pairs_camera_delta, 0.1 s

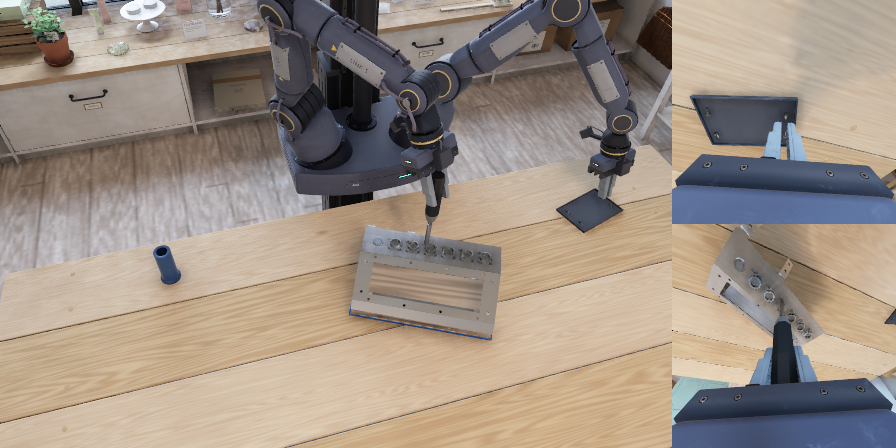R 208 -58 1150, 25 83 50, 75 -49 44, 28. L 714 -84 1492, 11 79 60, 89 -35 31, 7. Base. Camera 1092, -1 -67 -75

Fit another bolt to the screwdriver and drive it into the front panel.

R: position x=+0 y=+0 z=+0 rotation rx=+0.1 ry=+0.0 rz=+0.0 grip=-28 | L: position x=+0 y=+0 z=+0 grip=+1 | base forward=+0 left=+0 turn_left=+0.0
